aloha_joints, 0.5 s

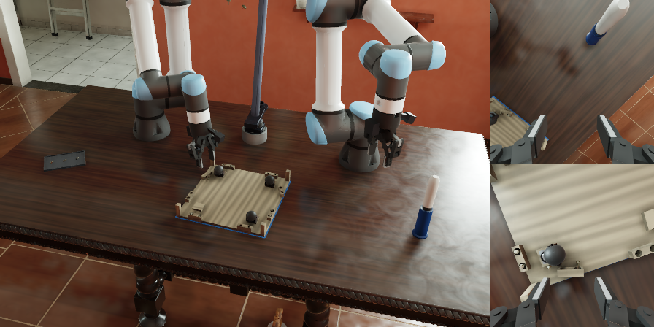R joints 29 -4 138 141 85 143, 318 -100 89, 7 13 -99, 92 -40 1, 57. L joints -26 -13 109 96 90 -76, 469 469 296, -1 0 -100, 77 64 -1, 63. Camera 1724 401 1075, -80 -20 -56, -25 97 1
[-0.452, -0.234, 1.908, 1.672, 1.572, -1.327, 0.73, 0.509, -0.067, 2.407, 2.460, 1.486, 2.496, 0.67]

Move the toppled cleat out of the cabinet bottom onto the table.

[-0.451, -0.234, 1.908, 1.672, 1.573, -1.327, 0.73, 0.401, -0.051, 2.593, 2.785, 1.333, 2.382, 0.65]
